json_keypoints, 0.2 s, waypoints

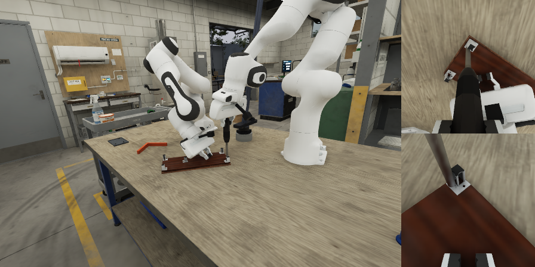R 359 53 791, -17 66 -73, 97 26 0, 14. L 309 132 953, 4 -23 -97, 100 1 4, 28. Camera 923 667 1168, -62 -72 -30, -74 67 -7
{"right": {"points": [380.0, -26.8, 878.1, 342.9, 48.5, 790.8, 375.4, 57.2, 790.9]}, "left": {"points": [304.6, 160.5, 1069.6, 333.2, 132.5, 953.9, 284.9, 132.1, 952.1]}}

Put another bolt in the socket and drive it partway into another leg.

{"right": {"points": [380.0, -27.1, 873.5, 342.0, 48.6, 786.9, 374.6, 57.3, 786.7]}, "left": {"points": [304.5, 160.7, 1067.6, 319.1, 132.5, 951.4, 299.0, 132.3, 950.7]}}
